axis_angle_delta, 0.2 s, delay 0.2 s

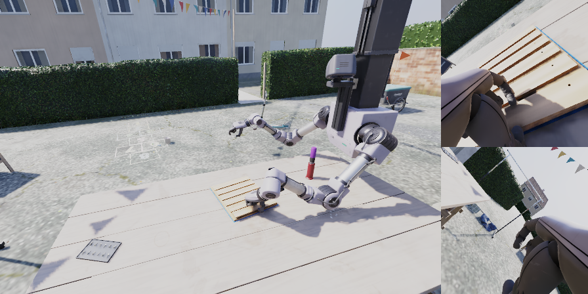R 657 -437 162, 50 -12 -85, 84 30 45, 31, tips 15 15 110, 24 79 111, 5 43 74, -11 40 66, -27 38 60. L 599 239 18, 0 -2 -100, -53 85 -2, 19, tips 15 -24 109, 23 -70 109, 5 -45 63, -12 -43 56, -28 -40 51. Base. Camera 772 1043 734, -1 -91 -41, -100 3 -5

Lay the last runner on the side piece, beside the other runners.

right gripper: 3.2; thumb: 0.0 0.0 0.0; index: 0.0 0.0 0.0; middle: 0.0 0.0 0.0; ring: 0.0 0.0 0.0; little: 0.0 0.0 0.0
left position: 0.0 -0.1 -0.4; rotation: -0.09 0.53 0.84 0.9; gripper: 0.4; thumb: 0.3 -1.5 -0.5; index: -0.1 1.4 -0.6; middle: 0.0 0.0 0.0; ring: 0.0 0.1 0.0; little: 0.0 0.0 0.0
base: 0.0 0.0 0.0
